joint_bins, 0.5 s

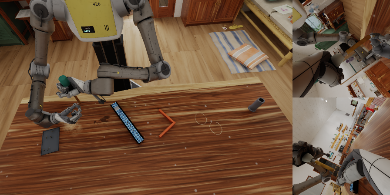R joints 12 30 -12 86 132 -76 8, 485 -133 154, -57 78 25, 81 59 -2, 0, tips 19 46 123, 20 57 123, 7 48 71, -11 45 64. L joints 39 22 -42 116 95 -43 -128, 517 -177 312, 46 -89 -4, 89 46 4, 0, tips 22 -63 116, 21 -40 74, 6 -39 73, -10 -36 67. Torso joints 765. Base. Camera 954 203 869, -56 4 -83, 11 99 -2

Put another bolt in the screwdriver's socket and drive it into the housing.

128 128 128 128 128 128 128 0 128 128 128 128 128 128 128 128 128 128 128 128 128 128 128 128 128 128 128 0 128 128 128 128 128 128 128 128 128 128 128 128 128 128 128 128
